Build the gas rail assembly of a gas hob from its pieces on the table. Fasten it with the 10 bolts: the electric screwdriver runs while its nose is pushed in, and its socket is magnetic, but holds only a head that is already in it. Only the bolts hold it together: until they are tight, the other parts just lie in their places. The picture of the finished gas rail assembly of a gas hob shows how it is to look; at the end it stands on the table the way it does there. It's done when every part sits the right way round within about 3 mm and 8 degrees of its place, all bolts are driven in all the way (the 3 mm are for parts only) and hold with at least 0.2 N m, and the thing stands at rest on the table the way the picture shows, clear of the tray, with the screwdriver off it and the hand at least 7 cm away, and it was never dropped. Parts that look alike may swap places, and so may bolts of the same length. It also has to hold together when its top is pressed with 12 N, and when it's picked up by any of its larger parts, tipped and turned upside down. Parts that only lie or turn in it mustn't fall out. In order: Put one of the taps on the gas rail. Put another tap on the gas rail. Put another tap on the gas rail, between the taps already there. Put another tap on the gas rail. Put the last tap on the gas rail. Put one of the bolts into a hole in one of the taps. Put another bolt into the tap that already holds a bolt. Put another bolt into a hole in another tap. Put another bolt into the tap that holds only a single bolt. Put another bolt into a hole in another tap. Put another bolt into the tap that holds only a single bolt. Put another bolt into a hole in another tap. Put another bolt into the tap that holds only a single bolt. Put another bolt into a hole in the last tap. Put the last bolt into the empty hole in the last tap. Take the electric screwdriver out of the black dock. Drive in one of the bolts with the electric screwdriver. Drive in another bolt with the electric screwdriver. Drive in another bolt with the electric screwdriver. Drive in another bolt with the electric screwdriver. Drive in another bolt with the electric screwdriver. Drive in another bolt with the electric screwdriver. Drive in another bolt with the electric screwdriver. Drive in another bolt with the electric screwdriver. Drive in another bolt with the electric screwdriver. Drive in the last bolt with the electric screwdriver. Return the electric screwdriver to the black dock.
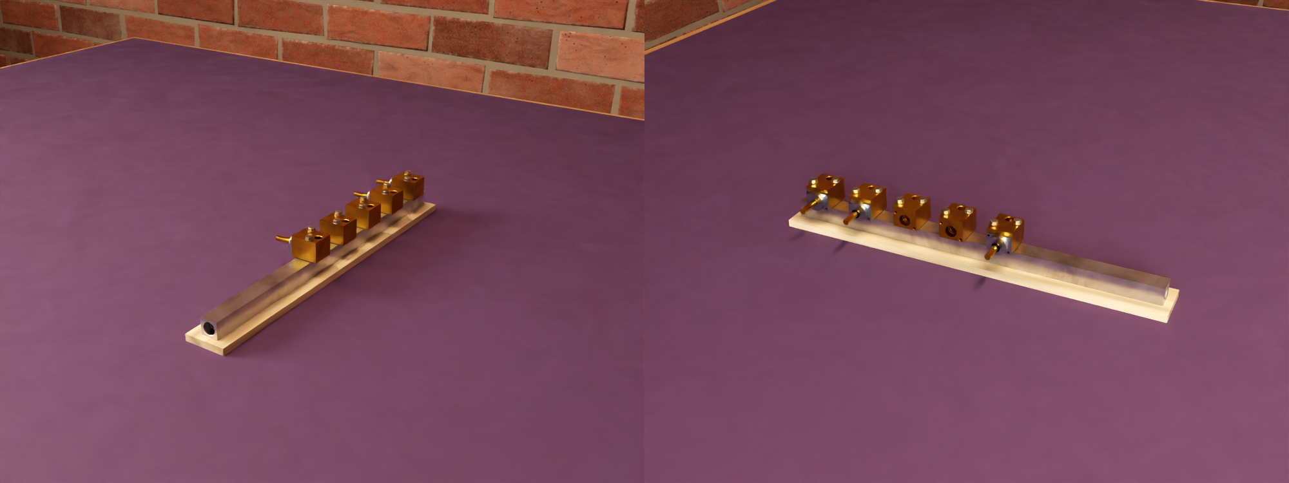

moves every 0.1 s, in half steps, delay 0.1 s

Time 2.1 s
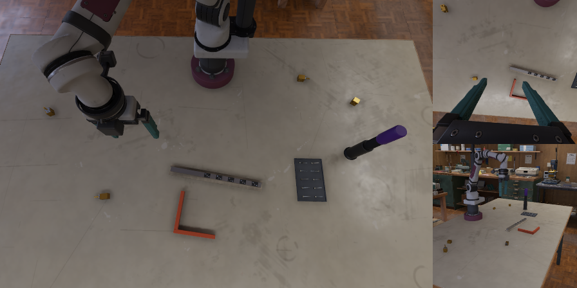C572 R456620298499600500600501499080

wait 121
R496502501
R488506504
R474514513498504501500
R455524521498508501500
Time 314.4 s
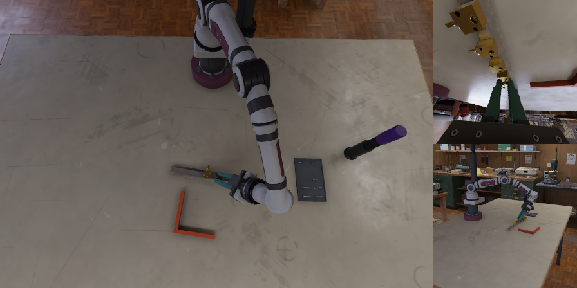C572 R502680283445577533450501414013

hold
hold
hold
hold
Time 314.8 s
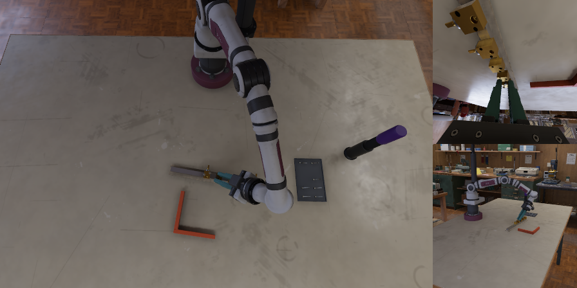C572 R502680283445577533450501414013

hold
hold
hold
hold
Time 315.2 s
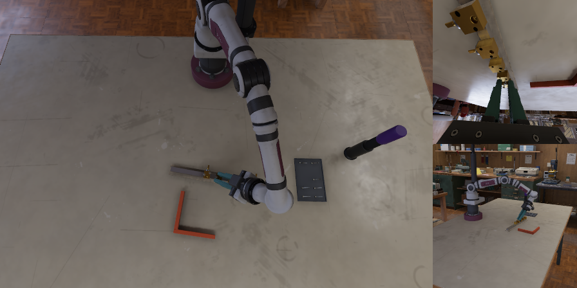C572 R502680283445577533450501414013

hold
hold
hold
hold
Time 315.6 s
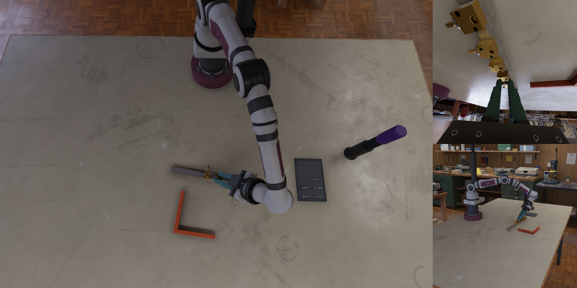C572 R502680283445577533450501414013

hold
hold
hold
hold
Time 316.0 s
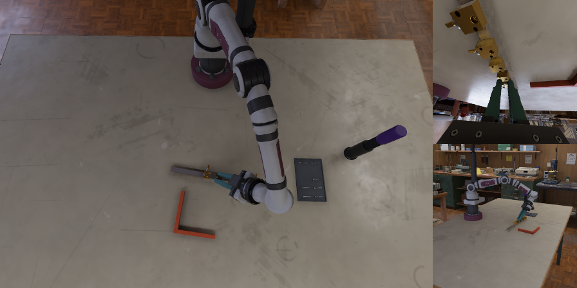C572 R502680283445577533450501414013

hold
hold
hold
hold
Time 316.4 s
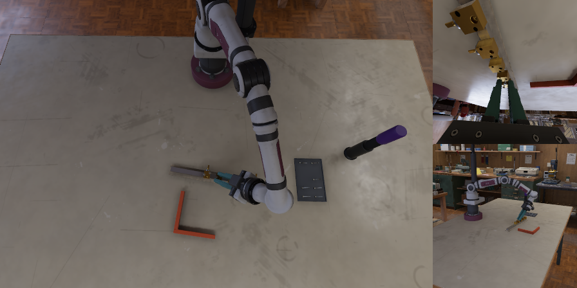C572 R502680283445577533450501414013

hold
hold
hold
hold
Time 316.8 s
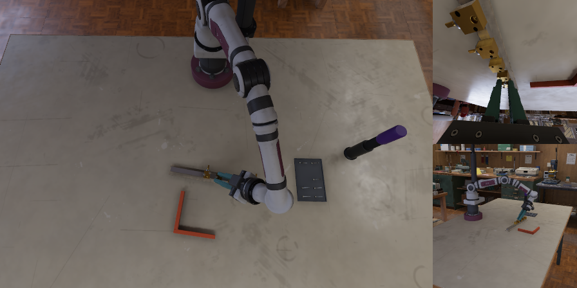C572 R502680283445577533450501414013

hold
hold
hold
hold
